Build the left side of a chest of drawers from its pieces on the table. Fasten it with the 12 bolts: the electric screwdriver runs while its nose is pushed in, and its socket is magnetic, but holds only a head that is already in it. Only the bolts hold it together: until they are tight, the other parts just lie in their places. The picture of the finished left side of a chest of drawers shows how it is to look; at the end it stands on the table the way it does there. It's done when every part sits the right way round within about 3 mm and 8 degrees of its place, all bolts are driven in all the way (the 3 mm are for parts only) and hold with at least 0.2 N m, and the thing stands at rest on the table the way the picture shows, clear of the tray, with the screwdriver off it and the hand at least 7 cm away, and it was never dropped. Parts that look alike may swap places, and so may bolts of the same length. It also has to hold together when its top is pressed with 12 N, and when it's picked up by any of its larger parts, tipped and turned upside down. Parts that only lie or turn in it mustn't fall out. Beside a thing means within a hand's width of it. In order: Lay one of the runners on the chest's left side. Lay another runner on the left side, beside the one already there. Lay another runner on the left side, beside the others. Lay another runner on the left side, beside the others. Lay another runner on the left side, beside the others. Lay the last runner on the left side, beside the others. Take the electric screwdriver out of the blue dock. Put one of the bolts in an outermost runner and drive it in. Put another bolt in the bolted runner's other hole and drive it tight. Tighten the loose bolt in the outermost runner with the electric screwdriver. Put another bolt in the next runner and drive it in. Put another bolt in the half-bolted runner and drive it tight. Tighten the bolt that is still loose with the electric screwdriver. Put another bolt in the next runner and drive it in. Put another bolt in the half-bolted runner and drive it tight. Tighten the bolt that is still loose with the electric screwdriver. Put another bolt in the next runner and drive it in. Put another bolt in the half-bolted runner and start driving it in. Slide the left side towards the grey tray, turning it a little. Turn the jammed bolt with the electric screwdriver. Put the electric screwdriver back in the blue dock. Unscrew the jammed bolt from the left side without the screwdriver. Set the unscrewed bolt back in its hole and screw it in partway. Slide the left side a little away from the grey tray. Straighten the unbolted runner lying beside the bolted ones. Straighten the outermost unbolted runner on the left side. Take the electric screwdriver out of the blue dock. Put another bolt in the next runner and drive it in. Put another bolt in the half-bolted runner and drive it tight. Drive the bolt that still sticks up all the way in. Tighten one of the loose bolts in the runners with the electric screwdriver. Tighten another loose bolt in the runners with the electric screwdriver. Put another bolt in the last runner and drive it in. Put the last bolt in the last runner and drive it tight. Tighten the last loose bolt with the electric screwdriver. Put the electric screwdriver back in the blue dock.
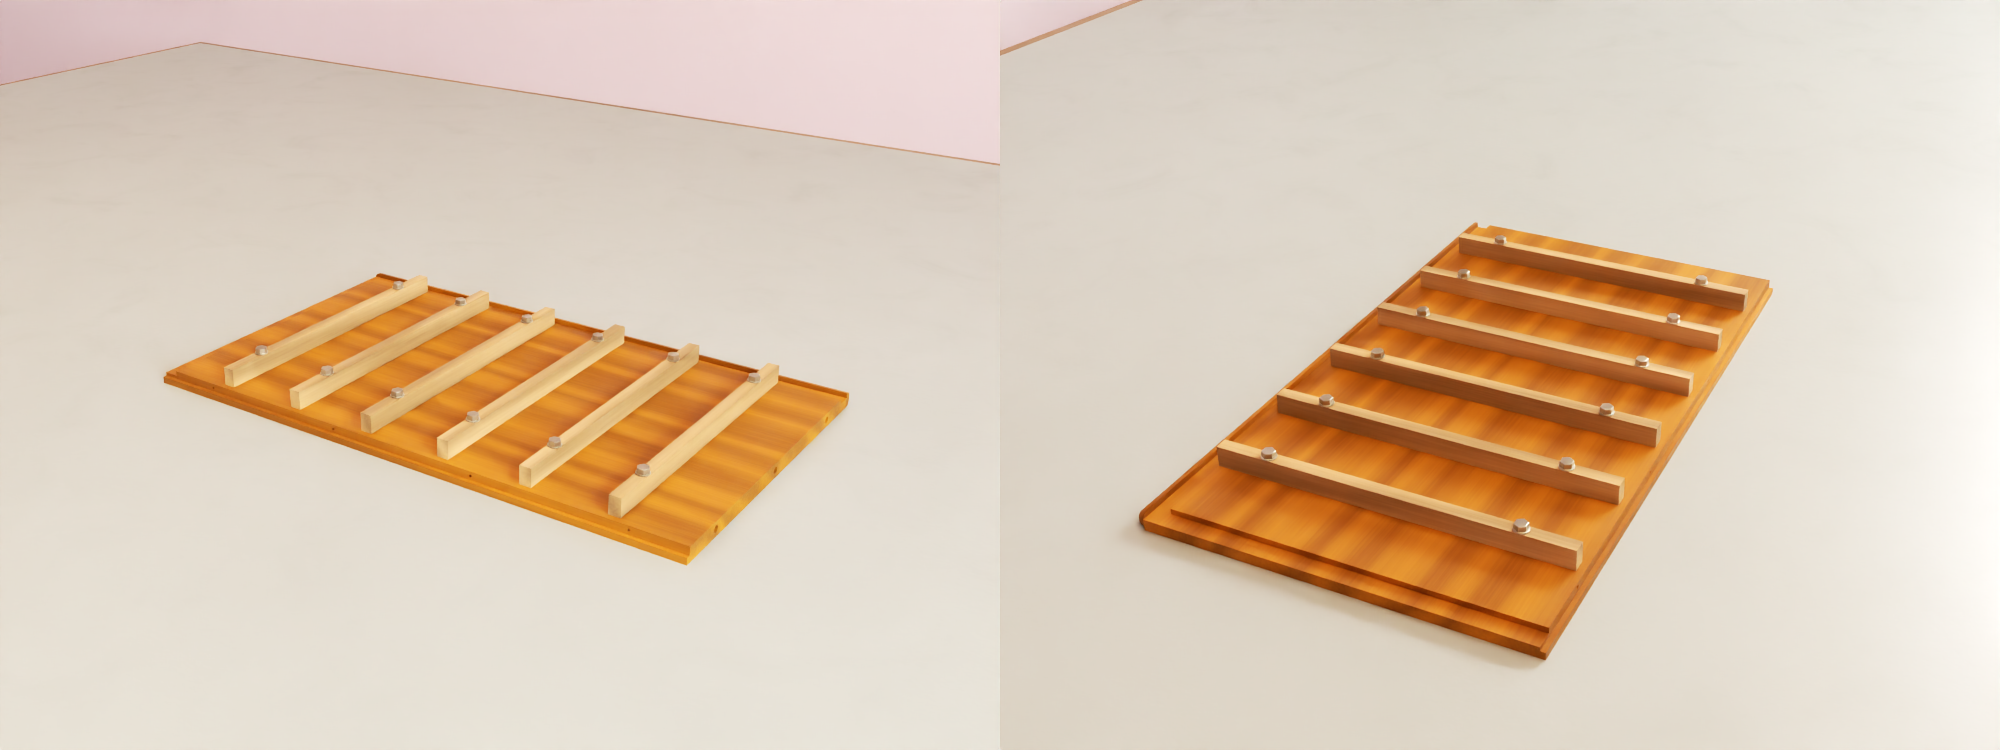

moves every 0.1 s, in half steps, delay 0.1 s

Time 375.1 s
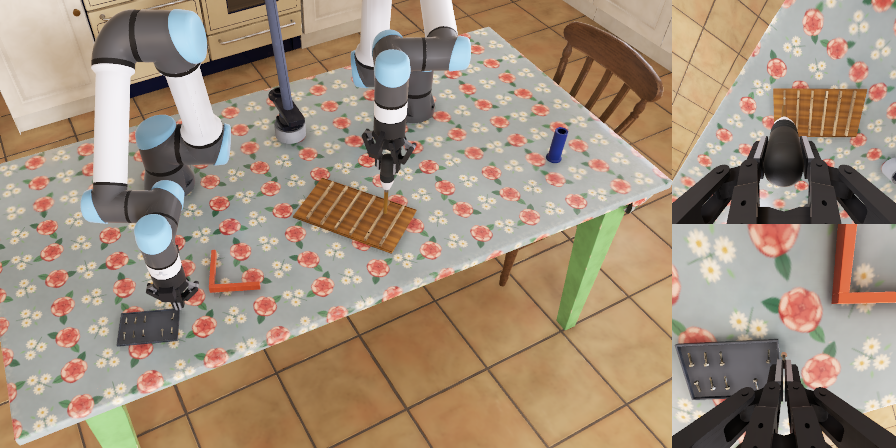C547 R400833495499600509600501504002 L527777555501600499411501545036

R604496541533500499500
R602496542535500500500
R603496543539500500500
R603494543539500500500
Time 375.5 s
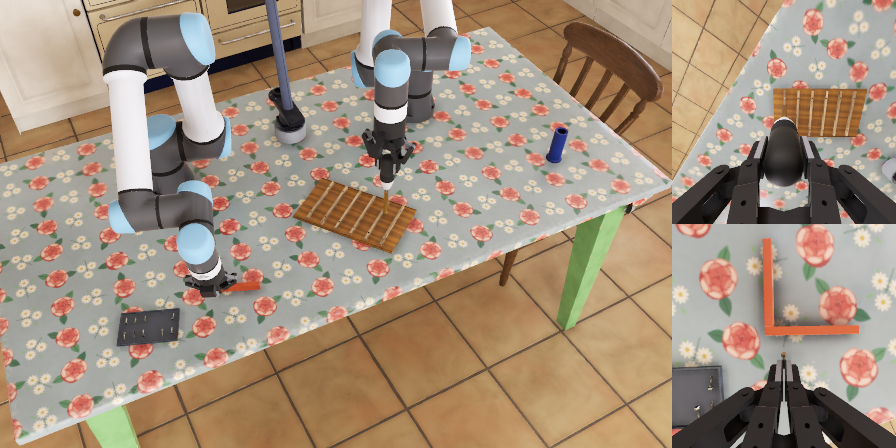C547 R422832504497595531600501505002 L527777556501600499411501545036

R603496543541500501500
R600496542541500501500
R601496542544502500500
R604496541544502500500
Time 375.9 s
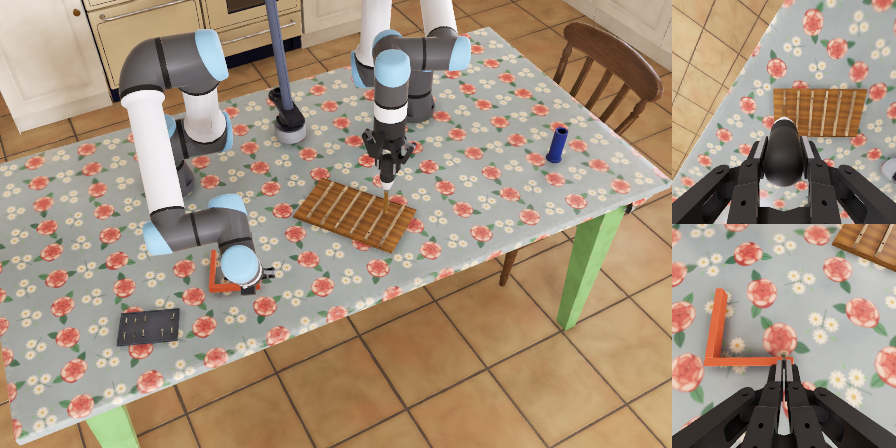C547 R444831514496582557600501506002 L527777556501600499411501545036

R604496541543500501500
R606496542543500501500
R603496543543502501500
R603496545541502501500
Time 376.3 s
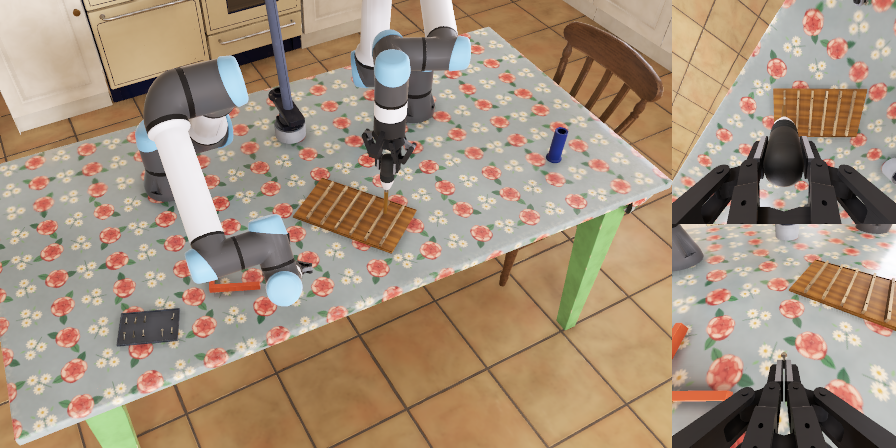C547 R467829523495561579600500506002 L527777556501600499411501545036

R602496542539502500500 L495498502499496502500
R604494541539502502500 L483498508499490502500
R602494541536502503500 L474496515500480500500
R604494541534502502500 L465494520500468500500
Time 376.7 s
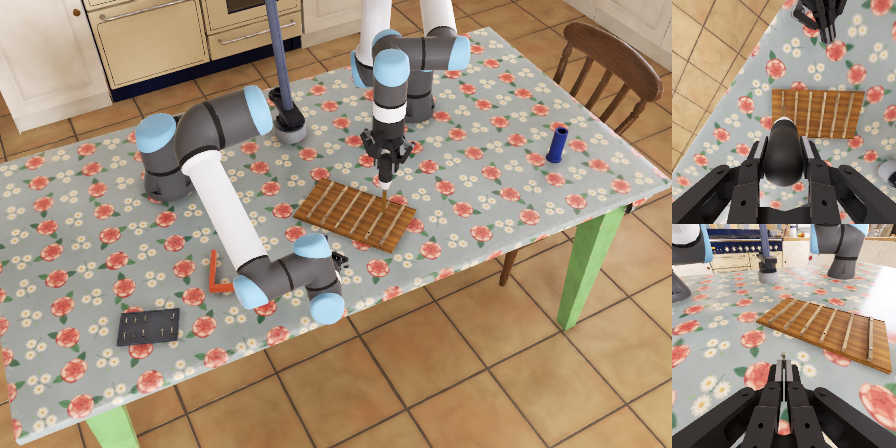C547 R489828532494538593600500506002 L526777556500600499409500542036

R598498545530502500500 L465496520500466500500
R594502554529502499500 L468502519500472500500
R576508566522502501500 L479510513500484500500
R550514575 L489516504
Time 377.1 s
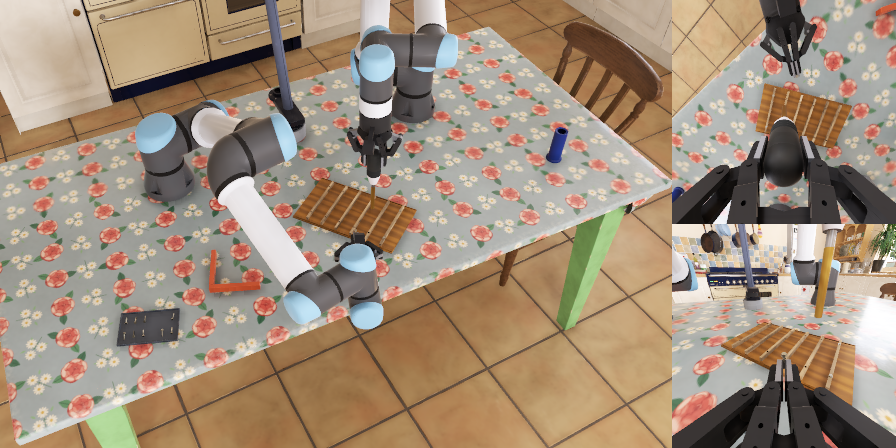C547 R510827542494518598600500506002 L518777561501600499402501520036

R526514566504502500500 L496520500
R508512547 L499520502
R502508525 L500514500
R500502509 L500504500
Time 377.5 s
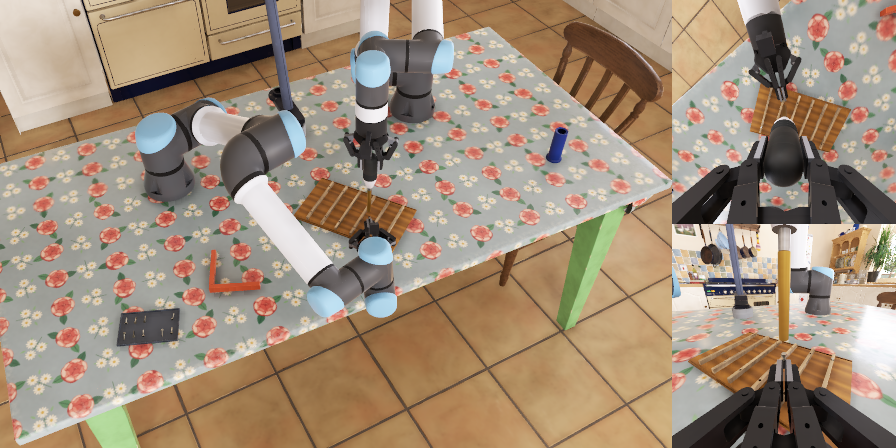C547 R517829556494512599600500506002 L517781561501600499402501518036

hold
hold
L500498500500498500500
hold
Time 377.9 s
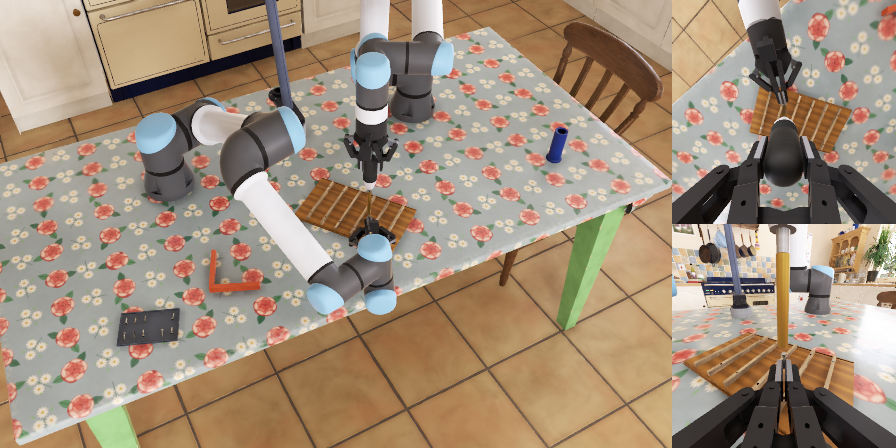C547 R517830557495512599600500505002 L517782561500600499402501518036

hold
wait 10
L501500498
L503504497
L503506499
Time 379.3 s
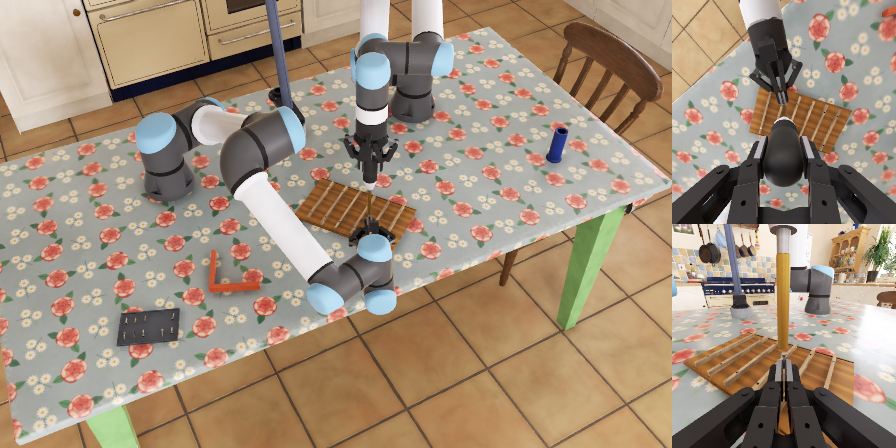C547 R517830557495512599600500505002 L517782561500600499402501517036

L500504500
L500502500
L501504498
hold
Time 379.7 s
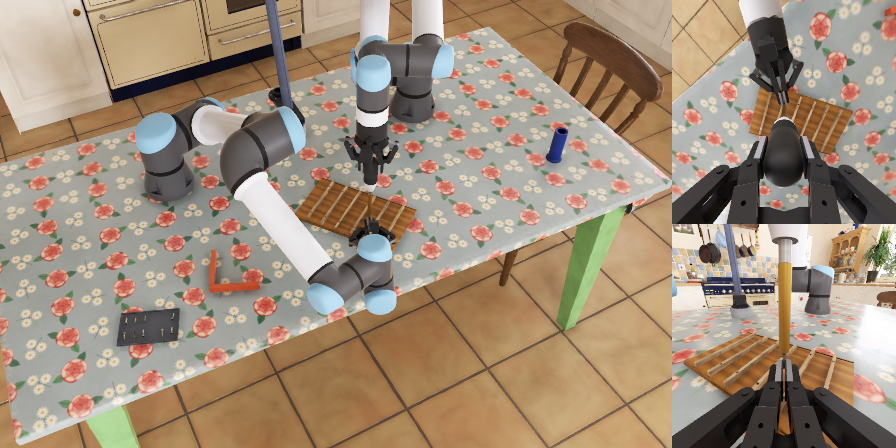C547 R517830557495512599600500505002 L517784561500600499402501517036

L500502500
hold
hold
L500500500
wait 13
L498502499500488500500
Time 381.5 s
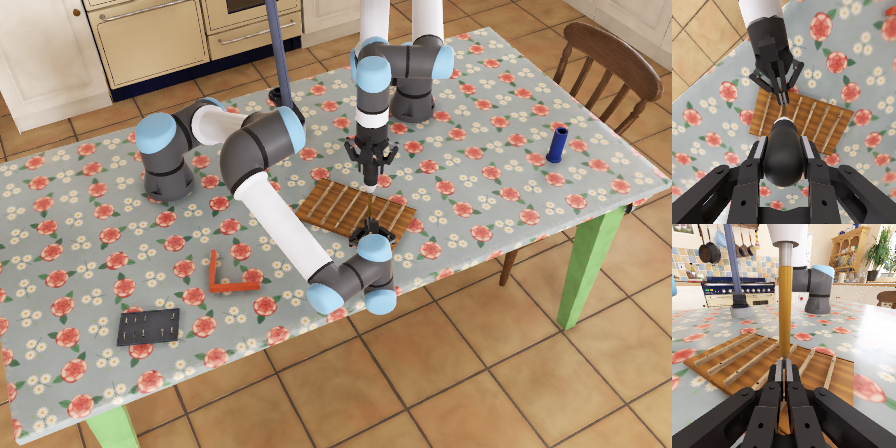C547 R517830557495512599600500505002 L517784561500600499402501517036

L497500501500474500500
L498500499500470500500
L501500498500468500500
L501500498500468500500
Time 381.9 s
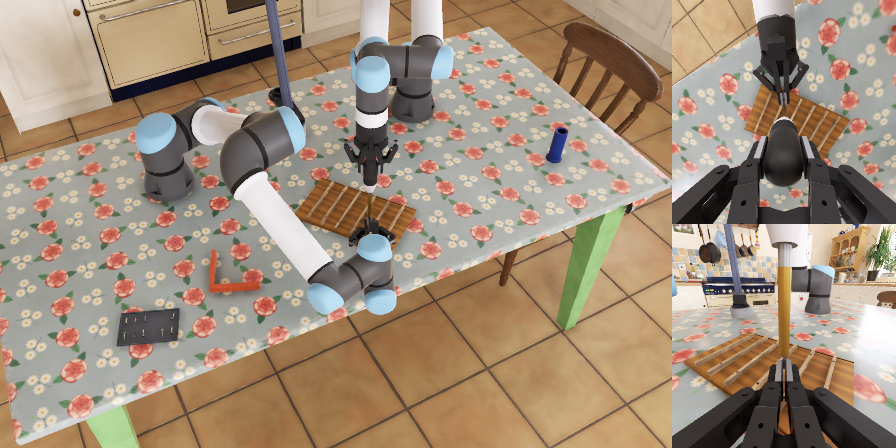C547 R517830557495512599600500505002 L517784561501600499400501502036

L503500499500468500500
L502500501500468500500
L502500501500468500500
L499500502498470499500
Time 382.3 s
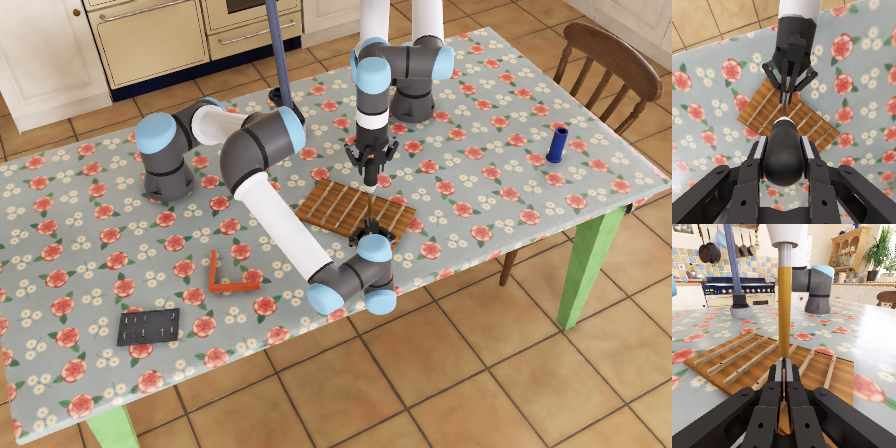C547 R517830557495512599600500505002 L517784561500600500403500477036

L499500502500474500500
L500500500500504500500
L501500498500542500500
L501500498500562500500
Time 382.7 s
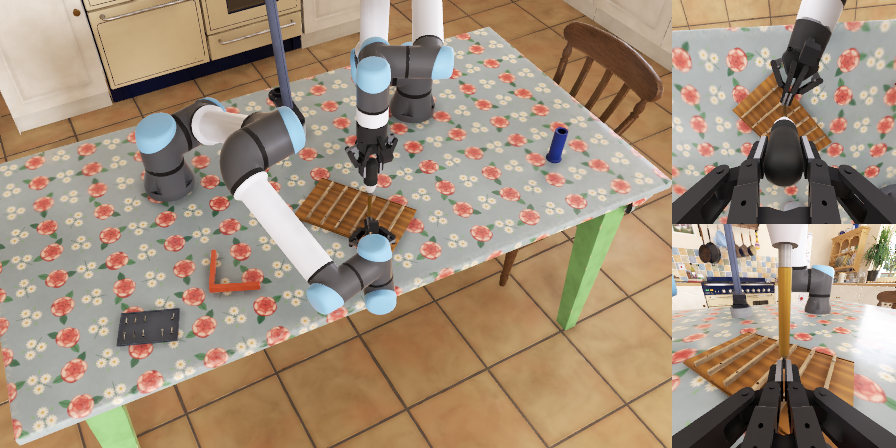C547 R517830557495513599600500505002 L517784561500600499406500465036

L500500500500564500500
L498500499498564499500
L498498499500564500500
R500498500 L500500500500562500500
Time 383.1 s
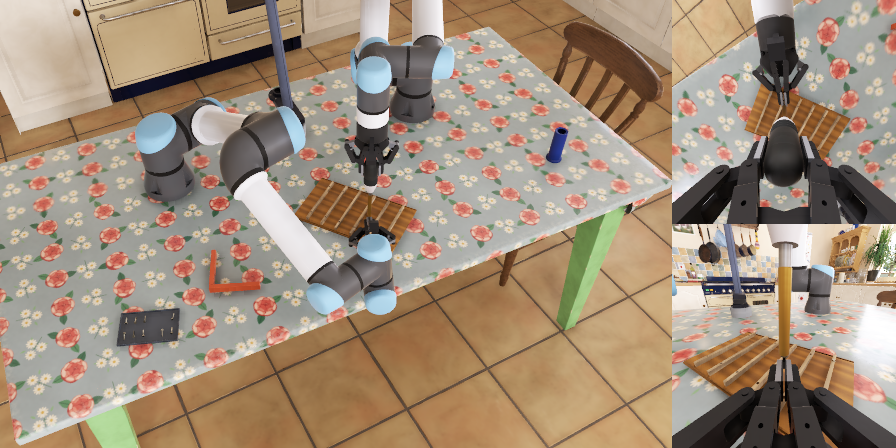C547 R517830557495513599600500505002 L517784561500600499401500513036

L500500500500564500500
L500500500500564500500
L500500500500558500500
L500498500500528500500
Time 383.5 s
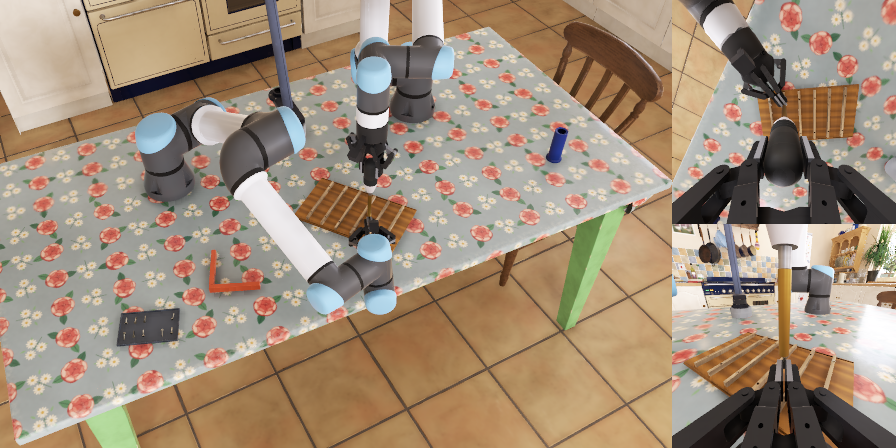C547 R517829557495512599600500505002 L517785561500600499418501558036

L500498500500494500500
L500500500500476500500
L500500500500472500500
L500500500500472500500
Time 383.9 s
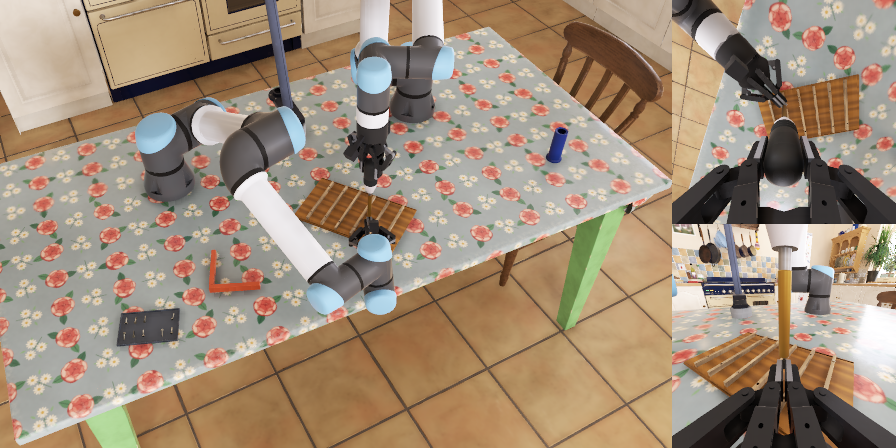C547 R517830557495512599600500505001 L517785561500600499421501561036

L500500500500474500500
L500500500500482500500
hold
hold
